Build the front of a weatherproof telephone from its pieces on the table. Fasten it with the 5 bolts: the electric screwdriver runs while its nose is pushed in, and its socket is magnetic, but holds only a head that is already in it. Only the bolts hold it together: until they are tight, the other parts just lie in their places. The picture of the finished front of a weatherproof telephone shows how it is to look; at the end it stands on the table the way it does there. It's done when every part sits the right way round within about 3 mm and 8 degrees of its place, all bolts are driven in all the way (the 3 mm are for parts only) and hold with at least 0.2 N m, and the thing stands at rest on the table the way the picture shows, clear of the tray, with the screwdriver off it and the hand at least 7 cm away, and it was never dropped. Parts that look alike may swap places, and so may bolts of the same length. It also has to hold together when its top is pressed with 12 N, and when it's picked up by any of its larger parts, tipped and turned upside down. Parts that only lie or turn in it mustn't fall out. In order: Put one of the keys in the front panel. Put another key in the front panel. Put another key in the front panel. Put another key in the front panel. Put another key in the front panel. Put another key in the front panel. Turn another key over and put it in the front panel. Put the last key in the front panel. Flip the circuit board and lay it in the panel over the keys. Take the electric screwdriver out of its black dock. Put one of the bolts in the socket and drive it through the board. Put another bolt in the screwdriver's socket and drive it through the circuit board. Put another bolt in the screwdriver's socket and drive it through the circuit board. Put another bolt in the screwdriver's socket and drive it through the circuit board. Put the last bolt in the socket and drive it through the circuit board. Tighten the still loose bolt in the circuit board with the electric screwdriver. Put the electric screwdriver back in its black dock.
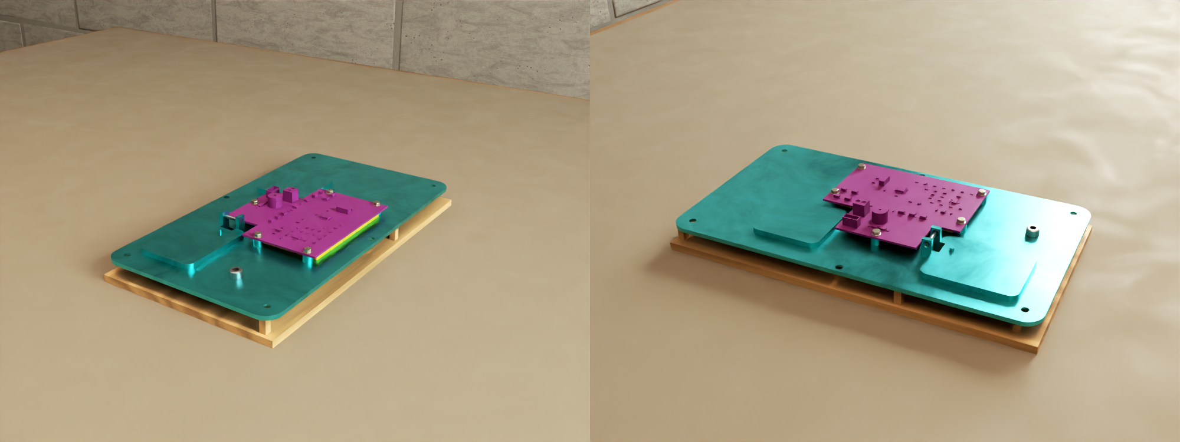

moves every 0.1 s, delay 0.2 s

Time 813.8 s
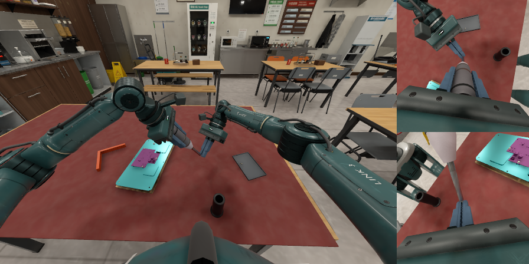C538 R502603345457571444432516572002e561552310 L486574336547585524514520403036e400562297

L501500501480461488500
L501500500482464489500
L500499500486471491500
L500499500490480493500
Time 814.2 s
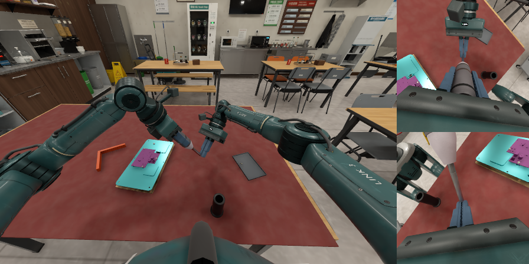C538 R502603344457570444432516572002e561552310 L486574336546585524561489422036e401564298

L500499501495490496500
hold
hold
hold
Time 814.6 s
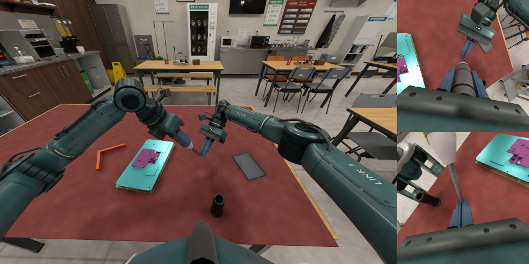C538 R502603344457571444432516572001e561552310 L486574336547585524577474442036e402566297

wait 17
R499501499500500500515
hold
R500500500
hold
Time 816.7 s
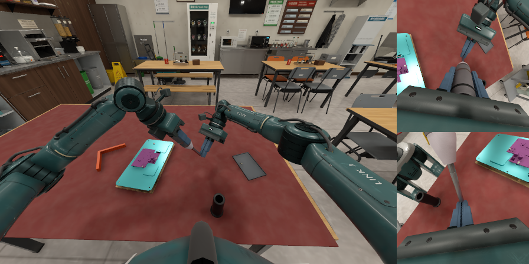C538 R502603344457570444432516572010e561552310 L486574336547585525577475442036e402566297

hold
hold
hold
hold
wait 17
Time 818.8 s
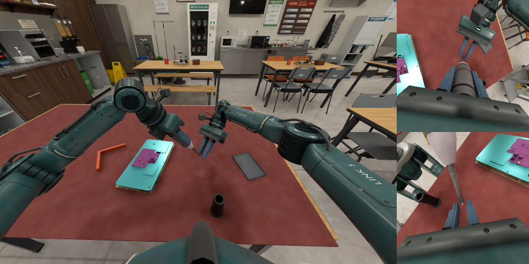C538 R502603344457570444432516572016e561552310 L486574336547585525577474442036e402566297

hold
hold
hold
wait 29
R501501500
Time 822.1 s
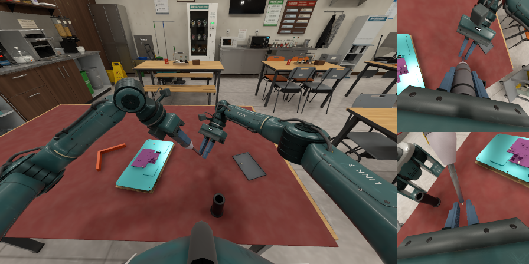C538 R502603344457570444432516572016e561552310 L486574336547585525577474442036e402566297

R502503500500500500493
R503505501 L500498499
R504507502499501499500 L499497499
R505507502498504496500
R507507502496507493500 L499497499
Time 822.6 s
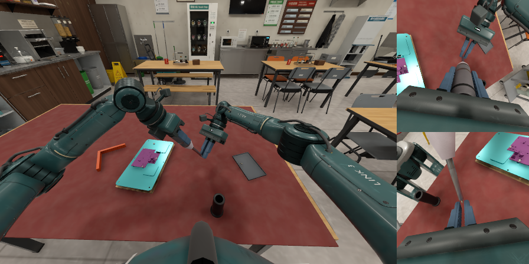C538 R503605345457570444433516572009e561553309 L486574336547585525577474442036e402566297

R509507501495511489500 L499497499
R509507501494514486500 L498497500
R509505502493517484500e507494501 L498497500
R509505501492519483500 L498497500
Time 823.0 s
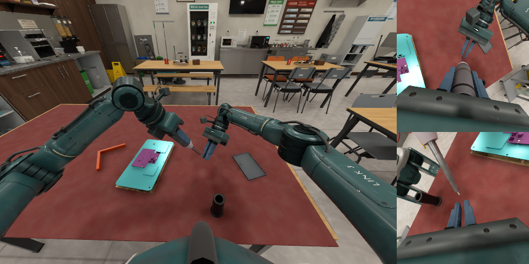C538 R507608346459573445449532580009e562554309 L486573336547585525577474442036e401566297

R509504501492520483500 L499496499
R509504501492520482500 L499496499
R510504501492520482500 L497497499500500501500
R509504501493520483500 L494498500
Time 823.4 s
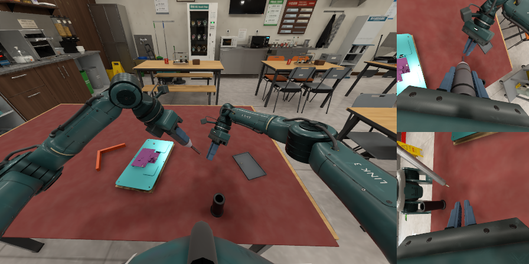C538 R510610346462576448481549585009e565551309 L485571336547585525577474442036e401565297

R510504501493521483500 L492499501499500501500
R510503501494522483500 L489500502498500502500
R510503501494522483500 L486500503498500503500
R511503501494522484500 L484500503498500504500
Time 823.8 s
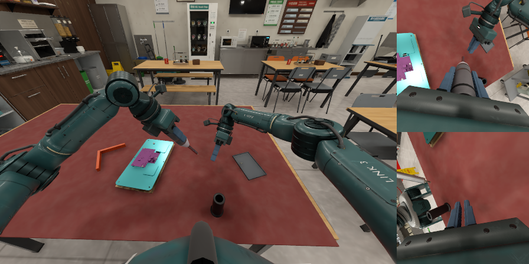C538 R515611347467580451523558578009e567549309 L482571336545586524578475442036e400564297

R510503502495522484500 L482501504498500504500
R510502502495522484500 L481503504498500504500
R510501502496523485500 L481503504498500504500
R510501502496523485500 L481502504498500504500
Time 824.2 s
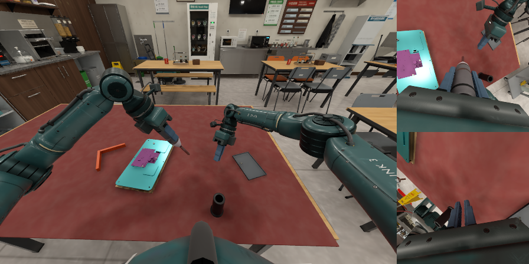C538 R520613347472585455565551556009e571546309 L474572338540590521579478443036e397562295

R510501502496523485500 L482501504498500504500e493493496
R510501502497524486500 L482502504498500504500
R510501502497524486500 L482503504498500504500
R510501502497524486500 L482504504498500505500
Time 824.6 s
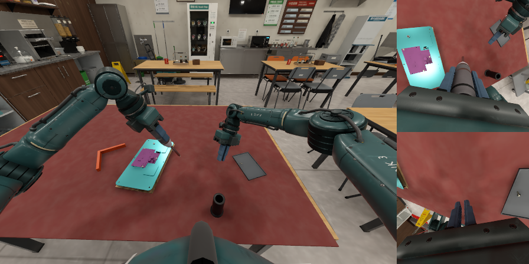C538 R524614348475588459588538529009e574543309 L467574340535592518580481443036e394561294

R509500502498525487500 L481503504498500505500
R510500502498525488500e506486498 L481502503498500504500
R511500503499525488500 L482501503498500504500e495496497
R510500503499525488500 L482502504498499504500
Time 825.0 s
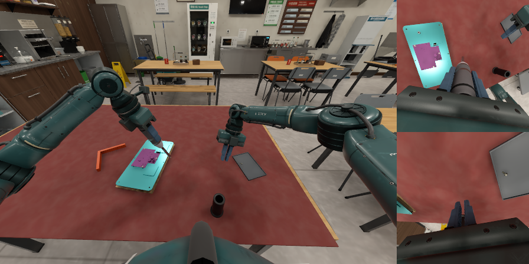C538 R529616349479592466598517487009e577539308 L457578342527595514581485444036e391560292

R510501503499526488500e503489498 L482503504497500504500e494493498
R510499504500526489500 L482500504498500504500e491485496
R509500503500526490500 L481501503498500504500
R510500503500526490500e506494497 L481502503498500504500
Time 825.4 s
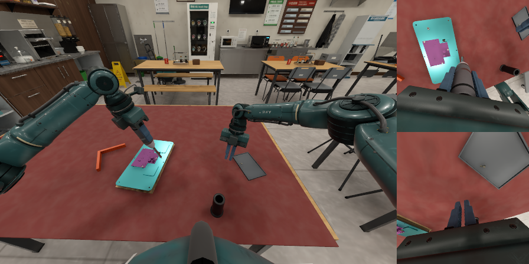C538 R534614351484595473587500450009e579533307 L449578343521597511582488444036e388555291

R511501504501526490500 L481502504498500504500
R510500504502526491500e508496497 L481501504498500505500e495490497
R510500504502527492500e510500497 L481501504498500505500e494485496
R511502503501527492500 L481501504498500504500
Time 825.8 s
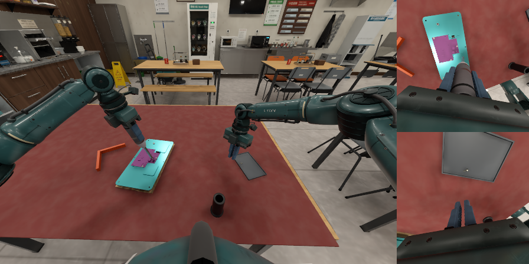C538 R538614352488597479563492423009e581530306 L442578345516598508583491445036e387554290

R511502503502527493500 L481502504498500504500
R510501504503527493500e508499496 L482501503498500504500
R510501504503527494500 L482501503498500504500e497492499
R510503504503527495500e508501497 L482501504497500504500e496487498
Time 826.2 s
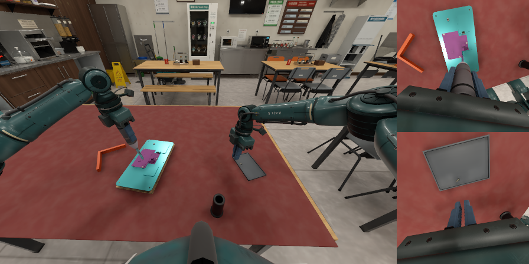C538 R542615353492599487525490404009e585529305 L433580347509599505583495445036e385551288

R510503504504527495500e509502497 L483501504498500504500
R510505503504526495500 L486504502498500504500
R509505503503523496500 L489504502
R507506503503520497500 L492504502499500502500
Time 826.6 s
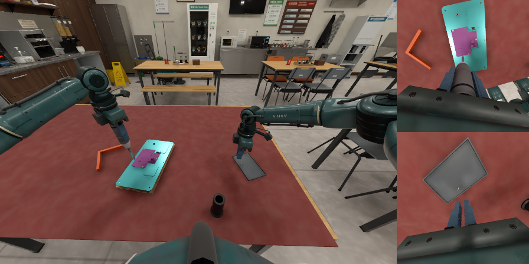C538 R547617355496600495483495402009e588530303 L426582348503600501583498445036e384548288

R505507502502515497500 L496503501
R504507501501509498500 L499503500
R503506499501505499500 L499502500
R501504499 L499501500
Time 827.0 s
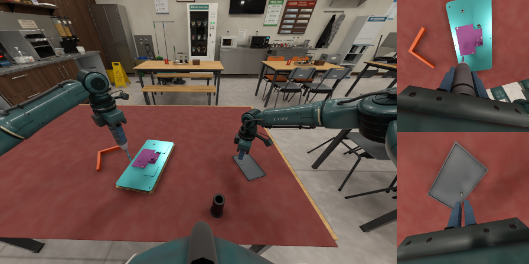C538 R549620356500600500458500409009e588529303 L423584349501600500583499445036e384548288

R500502500
hold
hold
hold
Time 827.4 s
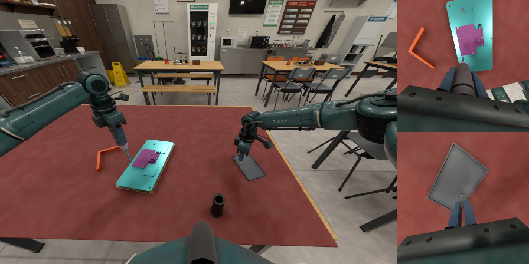C538 R550621356501600501455501411009e588530303 L422585349501600500583499445036e384548287

hold
hold
hold
hold
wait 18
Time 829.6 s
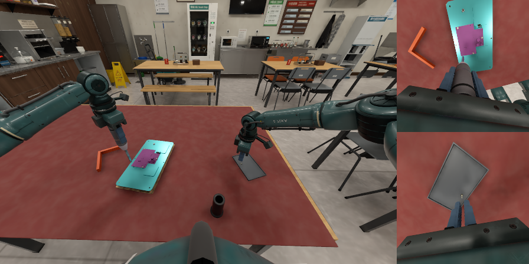C538 R550621356501600501455501411009e588530303 L422585349501600500583499445036e384548287

hold
hold
hold
hold
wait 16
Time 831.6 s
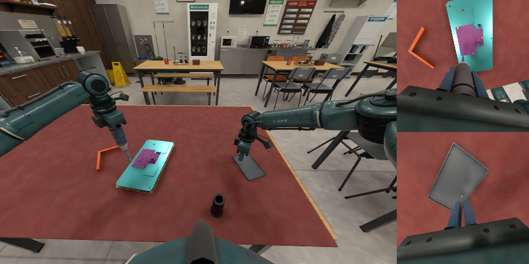C538 R550621356501600501455501411009e588530303 L422585349501600500583499445036e384548287

hold
hold
hold
hold
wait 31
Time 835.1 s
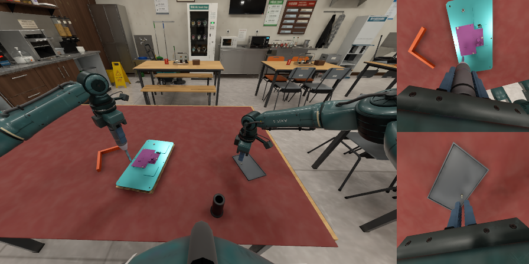C538 R550621356501600501455501411009e588530303 L422585349501600500583499445036e384548287

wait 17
L500501500
L500503500
L500506500
L500508501
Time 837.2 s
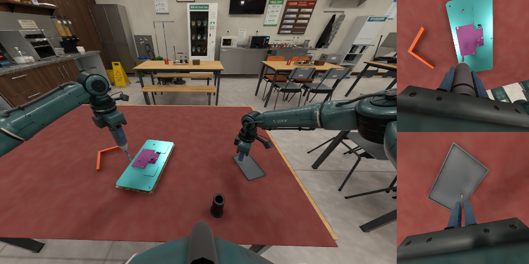C538 R550621356501600501455501411009e588530303 L422585349501600500583499445036e384548287

L500508501
L500506500
L500503499
L500501500
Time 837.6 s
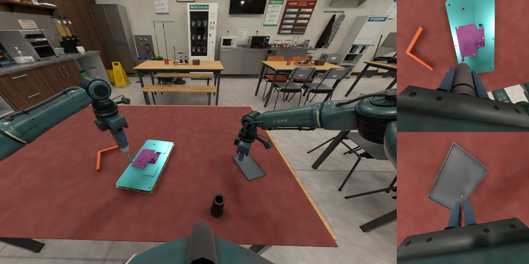C538 R550621356501600501455501411009e588530303 L422589349501600500583499445036e384550287

L500500500
hold
hold
hold
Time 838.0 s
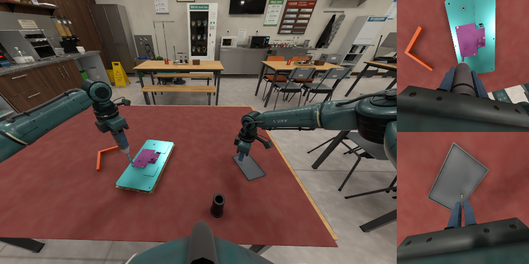C538 R550621356501600501455501411009e588530303 L422590349501600500583499445036e384550287

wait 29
L500501500
L500504500
L500505500
L500506500
L500507500
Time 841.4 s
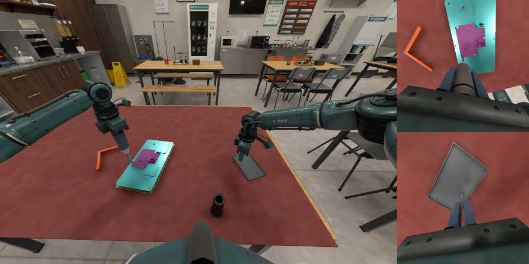C538 R550621356501600501455501411009e588530303 L422591349501600500583499445036e384551287

hold
L500505500
L499503500
L500504500
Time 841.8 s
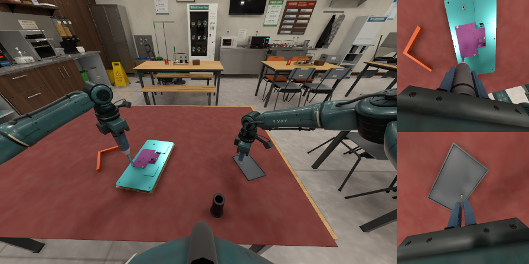C538 R550621356501600501455501411009e588530303 L422592349501600499583499445036e384551287

L500505500
hold
hold
hold
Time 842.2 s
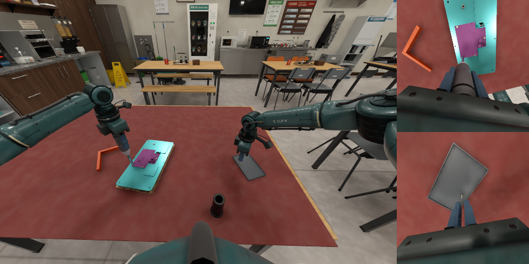C538 R550621356501600501455501411009e588530303 L422593349501600499583499445036e384552287

hold
Le503515500
L499505501
hold
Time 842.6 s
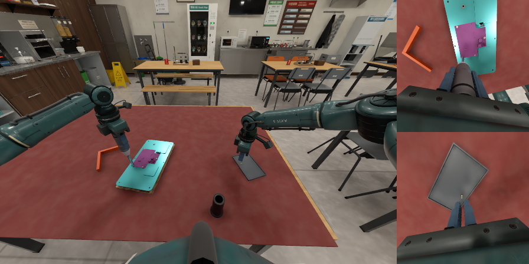C538 R550621356501600501455501411009e588530303 L422593349501600499583499445036e384552287

hold
L500505500
L500506500
hold
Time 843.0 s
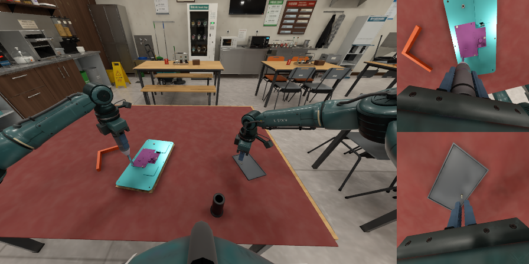C538 R550620356501600501455501411009e588530303 L422592350501600499583499445036e385555287

hold
L499506501
hold
hold
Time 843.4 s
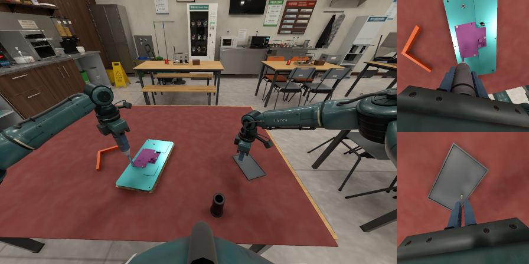C538 R550621356501600501455501411009e588530303 L422593350501600499583499445036e384555287

hold
L500506500
hold
hold
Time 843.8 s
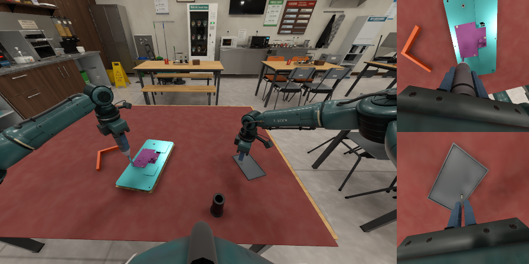C538 R550621356501600501455501411009e588530303 L422593350501600499583499445036e385555287

L499506501
hold
hold
L500506500
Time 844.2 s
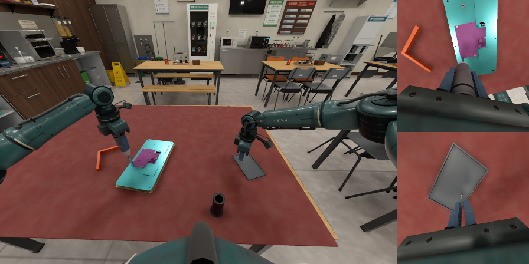C538 R550621356501600501455501411009e588530303 L422593350501600499583499445036e384555287

hold
hold
L499506501
hold
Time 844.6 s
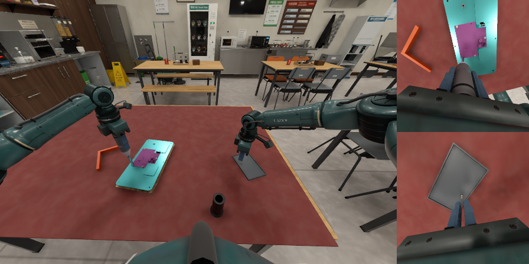C538 R550621356501600501455501411009e588530303 L422593350500600499583499445036e384555287

hold
hold
hold
hold
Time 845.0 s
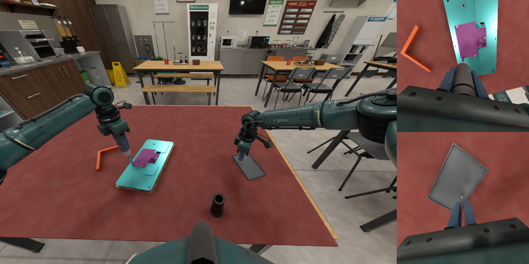C538 R550621356501600501455501411009e588530303 L422593350501600499583499445036e385555287

Le507523499
hold
L499507500
hold
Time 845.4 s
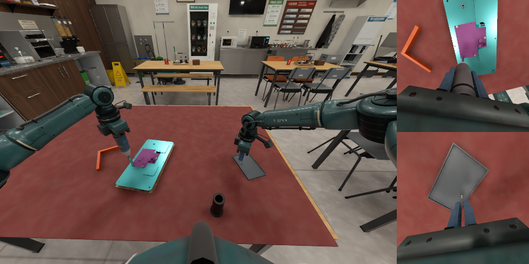C538 R550621356500600501455501411009e588530303 L422593350501600499583499445036e386559288

hold
hold
hold
hold
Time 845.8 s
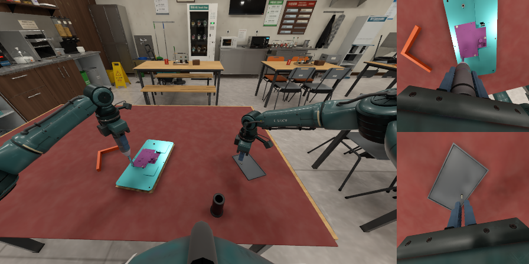C538 R550621356500600501455501411009e588530303 L422594350501600500583499445036e386560287

hold
hold
hold
hold
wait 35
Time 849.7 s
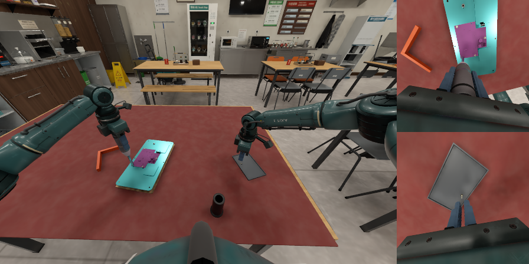C538 R550621356500600501455501411009e588530303 L422594350501600500583499445036e386560287

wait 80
R500501500500500500505
R502502499
R505505498
R507508497
R508511496499499500500
R506512497
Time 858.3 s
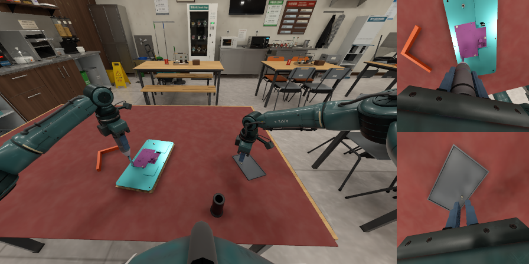C538 R551622356500600501455501411014e589530303 L422594350501600500583499445036e386560287

R503513499
R501512500e502511500
R500510501
R500508501
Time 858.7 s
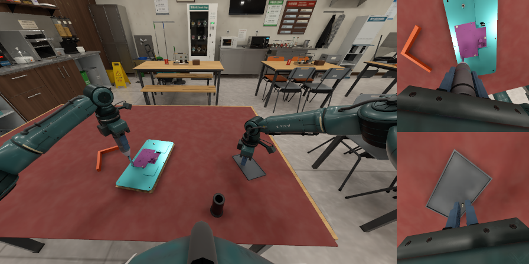C538 R553627354500600500456500410014e590533303 L422594350501600500583499445036e386560287

R499505500
hold
hold
R500500501500500499496
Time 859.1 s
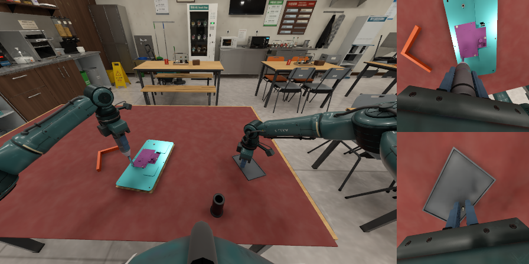C538 R554630354500600500456500410014e591536303 L422594350501600500583499445036e386561287

hold
hold
R500501500500500500497
hold
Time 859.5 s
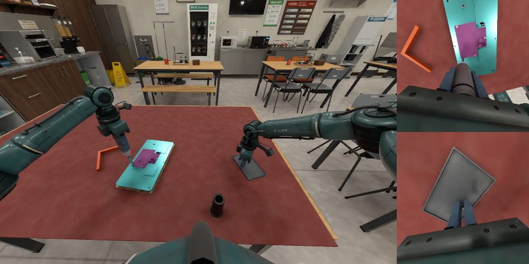C538 R554630354501600500456501410009e590536303 L422594350501600500583499445036e386561287

hold
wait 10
R500498501
R500496500
R502495500
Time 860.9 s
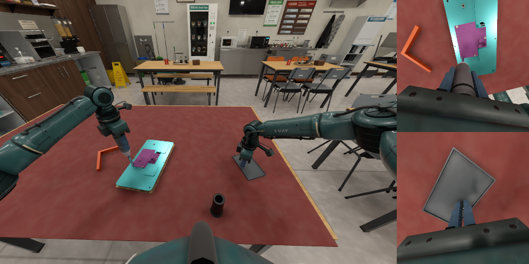C538 R554630354501600500456501410007e590536303 L422594350501600500583499445036e386561287

R506495500
R510497501
R511501501
R508504501
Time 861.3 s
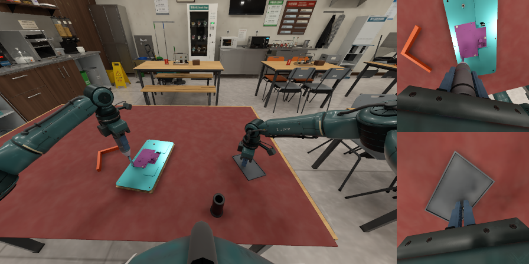C538 R555628354501600500456501410007e592534302 L422594350501600500583499445036e386560287

R504506500
R501505500
R500504501
hold
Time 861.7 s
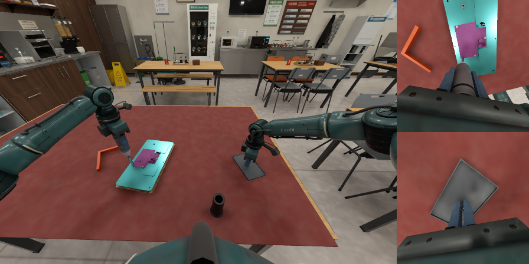C538 R559629354501600500456501410007e594535301 L422594350501600500583499445036e386561287

hold
hold
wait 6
R499500500500500500510
hold
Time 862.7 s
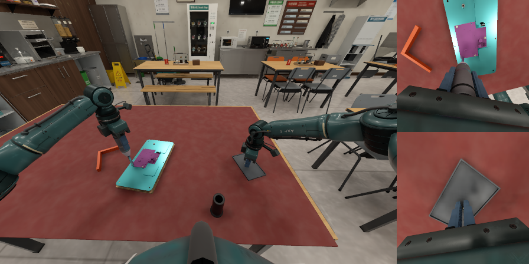C538 R559630354501600500456501410007e593536301 L422594350501600500583499445036e386561287

hold
hold
R500501501
hold
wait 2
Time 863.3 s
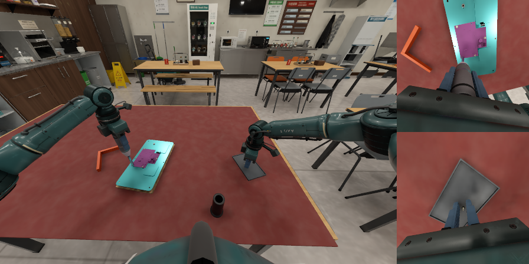C538 R558630354501600500456501410017e593536301 L422594350501600500583499445036e386561287

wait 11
R500499500
R501498500500500500496
R501496501
R499494501500500500496
R497492502500500500497
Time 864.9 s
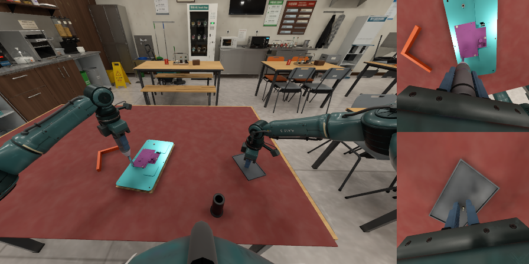C538 R559629354501600501456501410013e594535301 L422594350501600500583499445036e386561287

R495490503
R493490504
R493492504
R493494504
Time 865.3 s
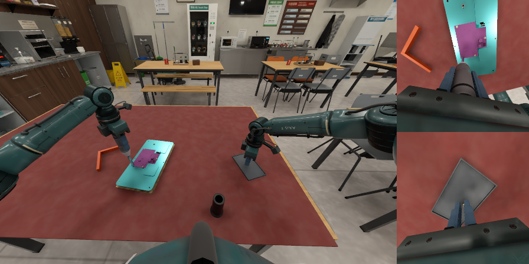C538 R558626355501600501456501410009e594534301 L422594350501600500583499445036e386561287

R493496504
R495498503
hold
hold
